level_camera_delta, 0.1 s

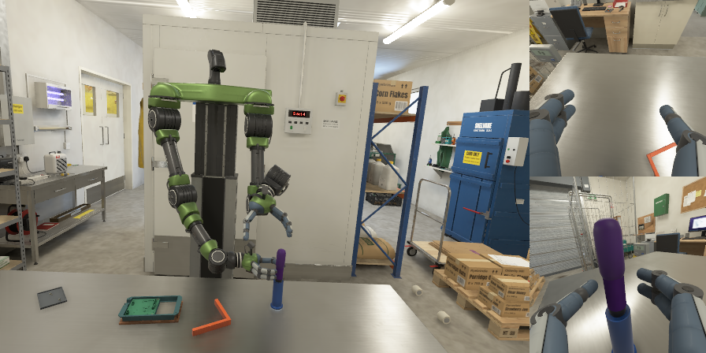R 78 522 1001, 88 0 -47, -47 3 -88, 54, tips 0 -36 145, 12 34 146, -12 34 146. L 29 320 839, 18 60 -78, -98 14 -12, 118, tips 0 68 145, 12 -67 146, -12 -67 147. Base. Camera 1433, 1 17 99, 100 -6 0

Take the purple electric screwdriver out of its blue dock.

R482500510500500500512t500493500i500508500m500508501 L500500500500500500499t500500500i500501500m500501500 B500500500
